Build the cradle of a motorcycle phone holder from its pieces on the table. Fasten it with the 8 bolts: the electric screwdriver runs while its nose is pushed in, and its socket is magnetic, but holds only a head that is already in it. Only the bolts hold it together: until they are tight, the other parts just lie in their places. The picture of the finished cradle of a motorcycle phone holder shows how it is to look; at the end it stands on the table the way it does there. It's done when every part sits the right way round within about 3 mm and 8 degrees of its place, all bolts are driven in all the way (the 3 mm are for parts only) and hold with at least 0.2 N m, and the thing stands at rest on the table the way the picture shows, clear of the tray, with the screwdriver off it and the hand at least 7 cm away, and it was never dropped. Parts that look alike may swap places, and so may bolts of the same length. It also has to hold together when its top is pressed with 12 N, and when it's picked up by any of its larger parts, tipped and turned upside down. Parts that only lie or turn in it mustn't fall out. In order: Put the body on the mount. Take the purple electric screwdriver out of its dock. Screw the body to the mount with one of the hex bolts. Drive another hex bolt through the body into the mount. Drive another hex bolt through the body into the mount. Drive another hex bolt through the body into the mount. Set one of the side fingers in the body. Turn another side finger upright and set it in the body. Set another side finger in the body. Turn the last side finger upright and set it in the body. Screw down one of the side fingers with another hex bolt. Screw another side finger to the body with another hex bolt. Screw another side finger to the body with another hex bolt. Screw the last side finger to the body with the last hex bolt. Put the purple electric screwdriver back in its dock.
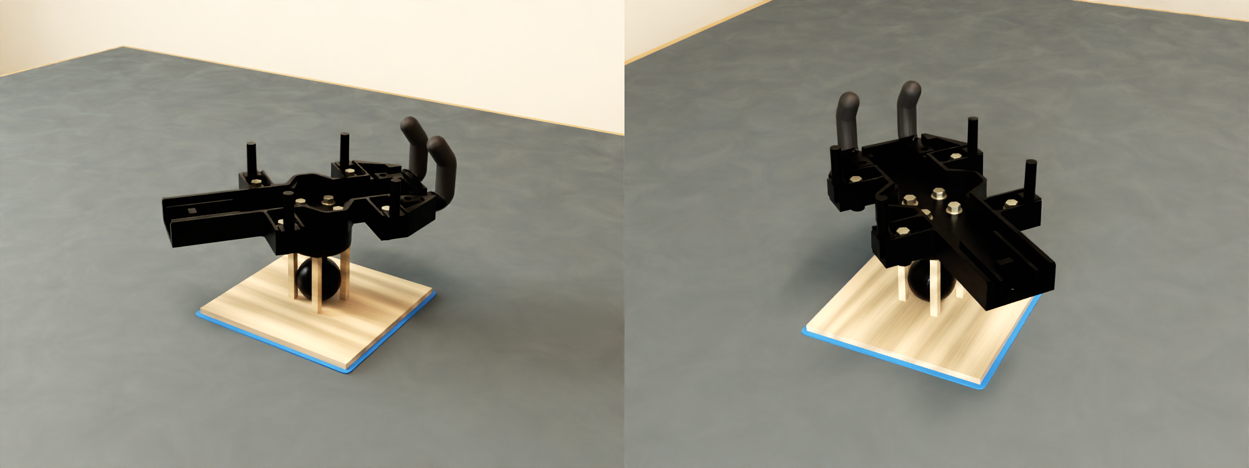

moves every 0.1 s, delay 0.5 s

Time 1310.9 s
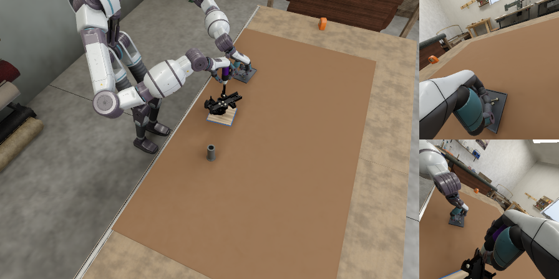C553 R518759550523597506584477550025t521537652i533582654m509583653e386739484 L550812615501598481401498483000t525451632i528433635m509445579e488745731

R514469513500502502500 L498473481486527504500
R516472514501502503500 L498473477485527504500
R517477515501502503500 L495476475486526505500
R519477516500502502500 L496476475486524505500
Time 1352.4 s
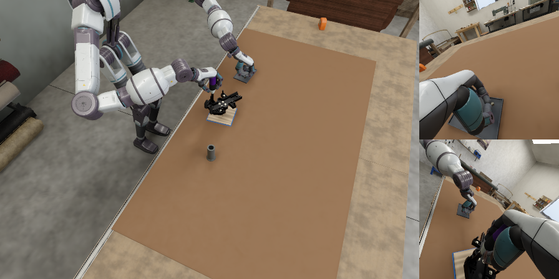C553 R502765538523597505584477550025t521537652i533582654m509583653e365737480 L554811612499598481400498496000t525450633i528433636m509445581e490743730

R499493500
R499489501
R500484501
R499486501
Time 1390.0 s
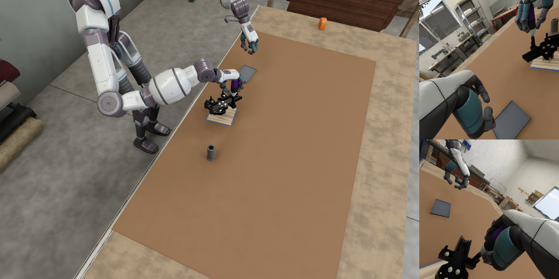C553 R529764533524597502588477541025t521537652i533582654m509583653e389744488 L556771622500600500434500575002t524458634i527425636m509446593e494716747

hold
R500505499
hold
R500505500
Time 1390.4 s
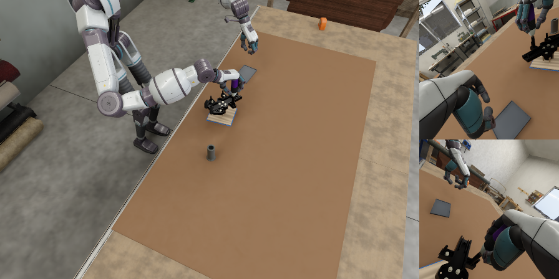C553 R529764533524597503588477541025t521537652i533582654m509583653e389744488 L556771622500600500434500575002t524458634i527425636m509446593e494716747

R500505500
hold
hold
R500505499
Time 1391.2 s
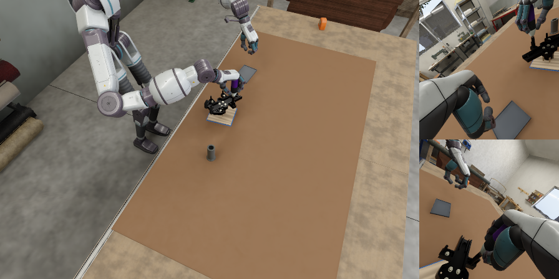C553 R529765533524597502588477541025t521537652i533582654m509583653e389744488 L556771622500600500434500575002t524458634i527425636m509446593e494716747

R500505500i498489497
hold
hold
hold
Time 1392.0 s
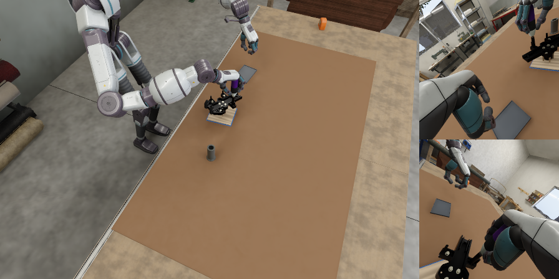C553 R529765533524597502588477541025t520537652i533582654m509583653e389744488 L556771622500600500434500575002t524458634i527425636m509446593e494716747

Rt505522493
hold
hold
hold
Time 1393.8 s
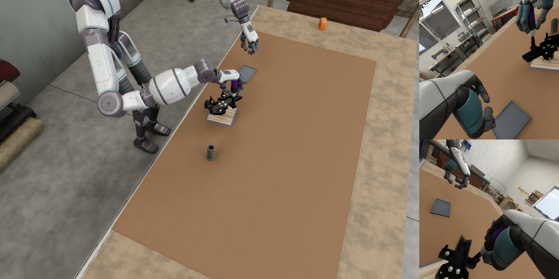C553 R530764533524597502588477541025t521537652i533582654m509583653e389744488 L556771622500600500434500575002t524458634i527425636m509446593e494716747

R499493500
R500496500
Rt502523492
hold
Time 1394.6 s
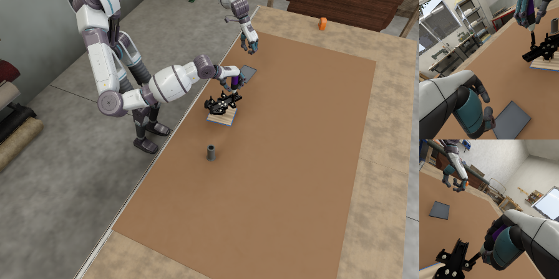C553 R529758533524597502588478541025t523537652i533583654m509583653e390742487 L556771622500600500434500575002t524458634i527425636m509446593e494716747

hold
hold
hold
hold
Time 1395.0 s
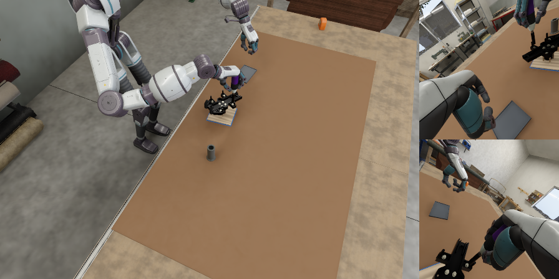C553 R529758533524597502588478541025t522537652i533583654m509583653e390742487 L556771622500600500434500575002t524458634i527425636m509446593e494716747

hold
hold
Rt501523493
hold
hold
Rt502523492
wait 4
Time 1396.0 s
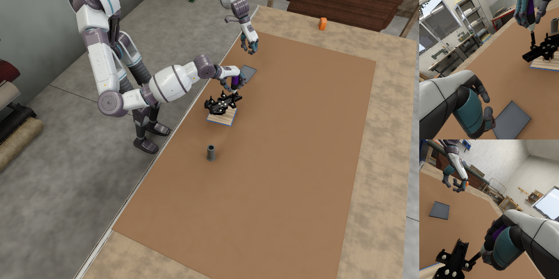C553 R529758533524597502588478541025t522537652i533583654m509583654e390742487 L556771622500600500434500575002t524458634i527425636m509446593e494716747

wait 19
Rt501522492
hold
hold
hold
hold
hold
hold
hold
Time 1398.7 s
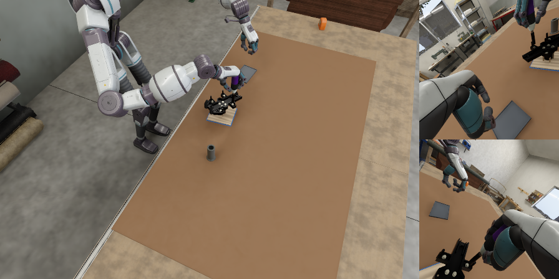C553 R529758533524597502588478541025t521537652i533582654m509583654e390742487 L556772622499600500434500575002t524458634i527425636m509446593e494716747

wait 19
Ri499489497
hold
hold
hold
Rt502523493
hold
hold
hold
hold
hold
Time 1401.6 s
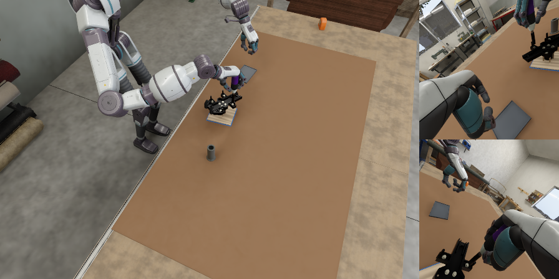C553 R529758533524597502588478541025t521537652i533582654m509583654e390742487 L556772622499600500434500575002t524458634i527425636m509446593e494716747

hold
R500495501
R500490500
R499482498500501500500
R497476494500502500500
R494473486500506500500
R490475476500509500500
R485480466500513500500
R482486458500517500500
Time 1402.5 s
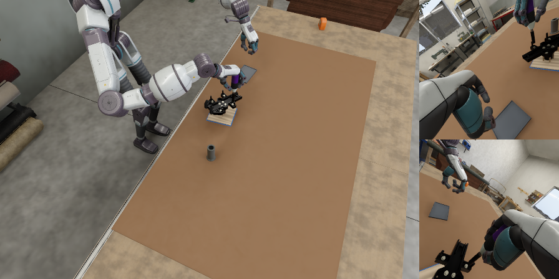C553 R530756533524597502588478541025t521537652i533582654m509583654e391742487 L556772622499600500434500575002t524458634i527425636m509446593e494716747

R481492454500519500500
R480497453500519500500
R479499453500519500500
R477500453499520500500
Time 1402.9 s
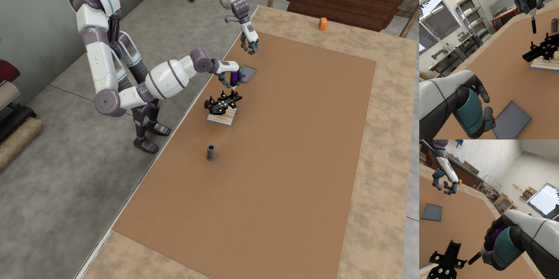C553 R527746526524597500592478533025t521537652i533582654m509583654e390738484 L556772622499600500434500575002t524458634i527425636m509446593e494716747

R477499454499520500500
R478499454499519500500t503523492
R481501455499518500500
R484504459499517500500e484495496
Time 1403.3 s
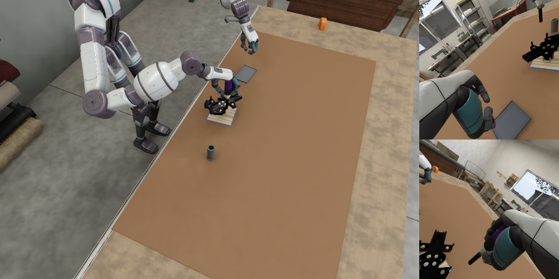C553 R519744506523597495597477507025t521537652i533582654m509583654e379735480 L556772622499600500434500575002t524458634i527425636m509446593e494716747

R487510465499515500500
R488513470499513500500
R489517475499511500500
R490519479499509500500
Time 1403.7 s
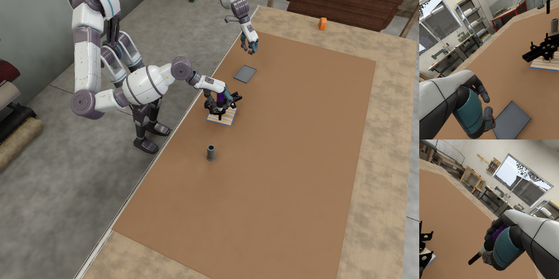C553 R510744487521597488595477480025t522537652i533582654m509583654e367733477 L556771622500600500434500575002t524458634i527425636m509446593e494716747

R490520482499508500500
R492516484499507500500
R494511487499505500500
R497507492499503500500
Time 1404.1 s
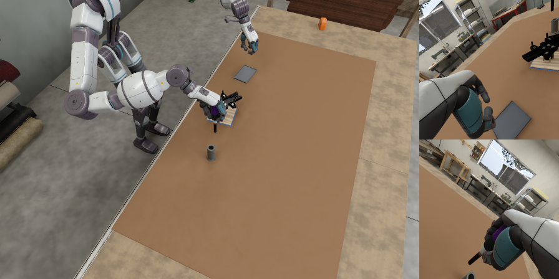C553 R504748472518597484589477461025t522537652i533582654m509583654e361732476 L556771622500600500434500575002t524458634i527425636m509446593e494717747

hold
R500500500
hold
R500499500
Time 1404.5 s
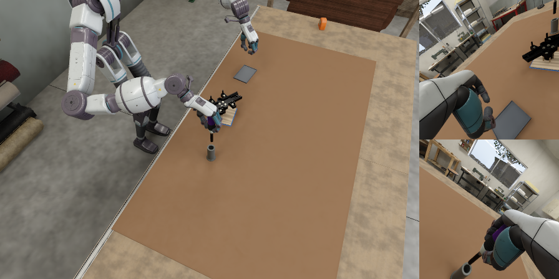C553 R500756465517597482584476452025t522537652i533582654m509583654e357734478 L556771622500600500434500575002t524458634i527425636m509446593e494717747

hold
hold
hold
hold
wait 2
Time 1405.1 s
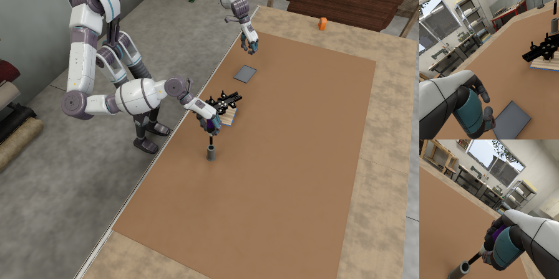C553 R500757463516597481584476451025t522537652i533582654m509583654e356735478 L556772622500600500434500575002t524458634i527425636m509446593e494717747

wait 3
R500500500
R500502500
R499507500499500500500
R499512500
R500518501499500500500
R501523501
R500527500
R500529500e497508505
R499529500
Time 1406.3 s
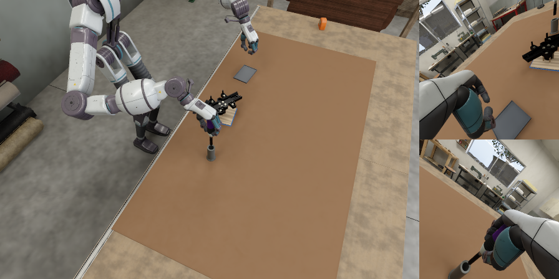C553 R500759463516597480584476451025t522537652i533582654m509583654e356735478 L556771622500600500434500575002t524458634i527425636m509446593e494717747

R499528501
R500522500
R500516501
R500509501t502523493
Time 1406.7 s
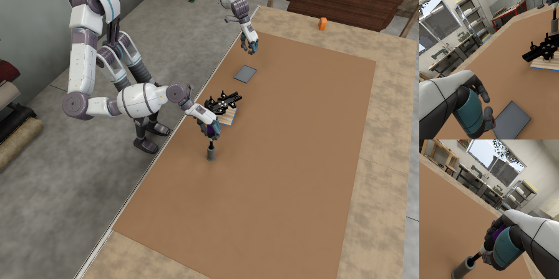C553 R500768463516597480584476451025t522537652i533582654m509583654e355739481 L556772622499600500434500575002t524458634i527425636m509446593e494717747

hold
R500500500
hold
Rt502523492
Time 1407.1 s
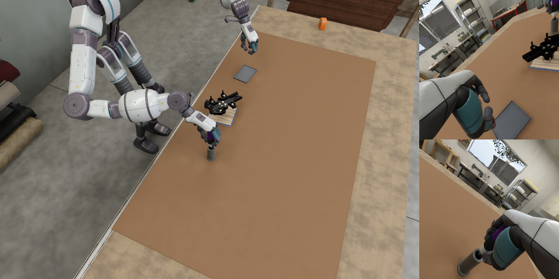C553 R500780463516597480584476451025t522537652i533582654m509583654e354743483 L556771622500600500434500575002t524458634i527425636m509446593e494717747

hold
hold
hold
hold
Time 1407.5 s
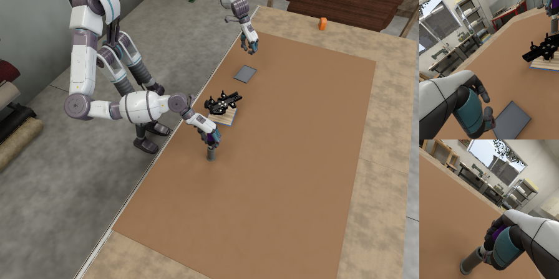C553 R500782463516596479584475451025t522537652i533582654m509583654e354744484 L556771622500600500434500575002t524458634i527425636m509446593e494717747

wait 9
R499500501
R499502501
R500502500
R500502500
R500503500
R500504500
R500504500
R500504501
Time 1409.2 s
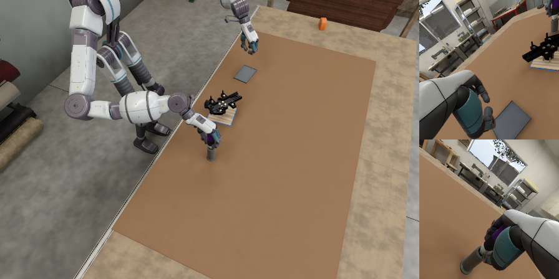C553 R500783463516596479584475451025t522537652i533582654m509583654e353744484 L556772622499600500434500575002t524458634i527425636m509446593e494717747

R500505501
R500505501
hold
R500499500
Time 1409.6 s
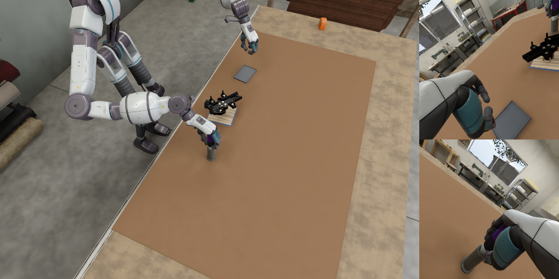C553 R500785463516597479584476451025t522537652i533582654m509583654e354745484 L556772622499600500434500575002t524458634i527425636m509446593e494717747

hold
hold
hold
hold
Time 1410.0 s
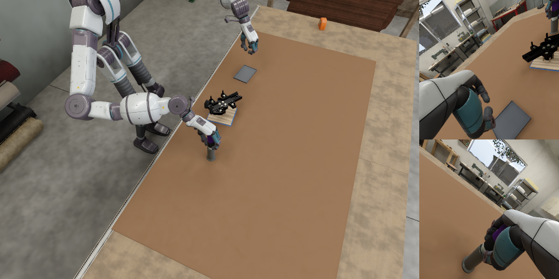C553 R500786463516596479584475451025t522537652i533582654m509583654e353745485 L556771622500600500434500575002t524458634i527425636m509446593e494717747

hold
hold
hold
R500500500t502518494i498491497m500491496
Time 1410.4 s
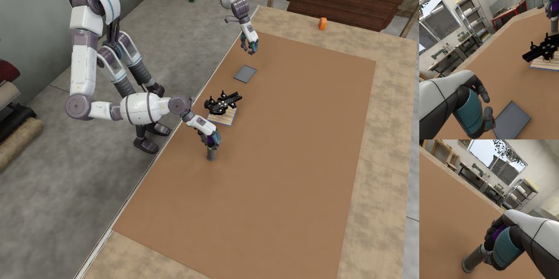C553 R500786463516596479584475451025t522537652i533582654m509583654e353745485 L556772622499600500434500575002t524458634i527425636m509446593e494717747

Rt501507498i499497499m500497499
Rt500499500i500501500m500501500
hold
Ri500501500
Rt500499500m500501500
Rt500498500i500502500m500502500
Rt500492500i500507500m500507500
Rt500488500i500511500m500512500
R500501500t500486501i500512501m500516500
Rm500510500
Ri500503500m500502500
Rm500497501
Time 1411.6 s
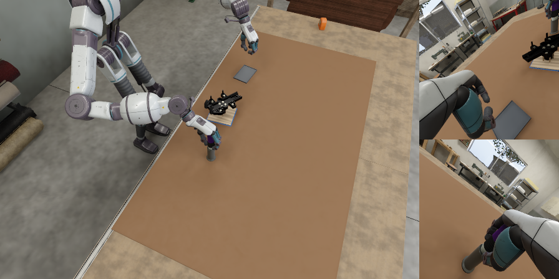C553 R500786463516596479584475451030t521534652i533585654m509585654e354745485 L556772622500600500434500575002t524458634i527425636m509446593e494717747

hold
Rm500498500
R500498500
R500494500
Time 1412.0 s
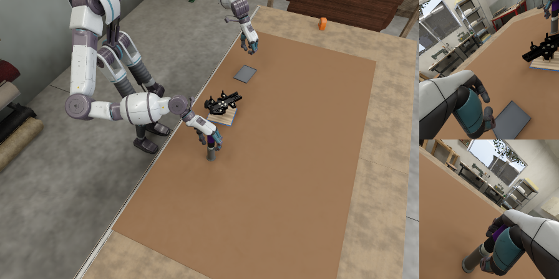C553 R500786463516596479584475451060t521520653i533598655m509602654e354745485 L556772622500600500434500575002t524458634i527425636m509446593e494717747

R500486499
R500478499
R500468499
R500460499
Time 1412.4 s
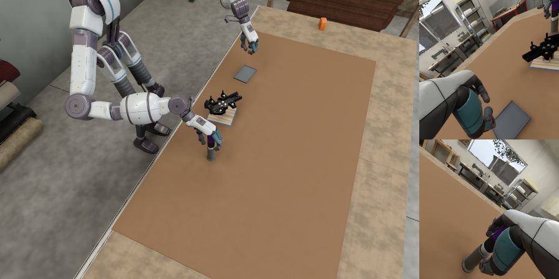C553 R500786463516596479584475451060t521518653i533598654m509599655e354745485 L556771622500600500434500575002t524458634i527425636m509446593e494717747

R500453499
R500451500
R501453501e508482489 L500500500
R501458501
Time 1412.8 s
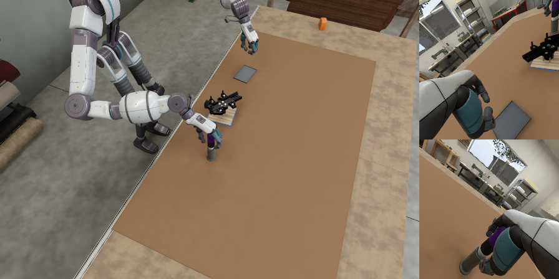C553 R500781463516596479584475451060t521518653i533598654m509598654e354744484 L556771622500600500434500575002t524458634i527425636m509446593e494717747

R500470501
R499481501
R499491500
R500496500
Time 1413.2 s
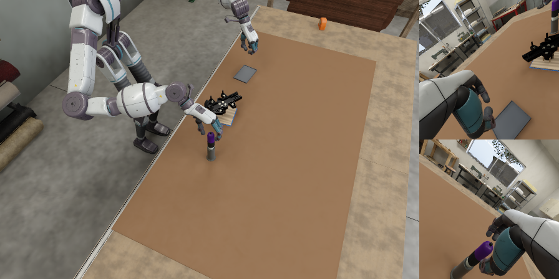C553 R500763463517596479584475451060t521518653i533598654m509598654e355738480 L556771622500600500434500575002t524458634i527425636m509446593e494717747

hold
hold
hold
hold
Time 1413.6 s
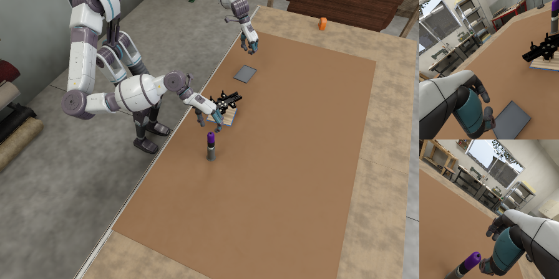C553 R500749463516596479584475451060t521518653i533599654m509598654e358733477 L556772622499600500434500575002t524458634i527425636m509446593e494717747

hold
hold
hold
hold
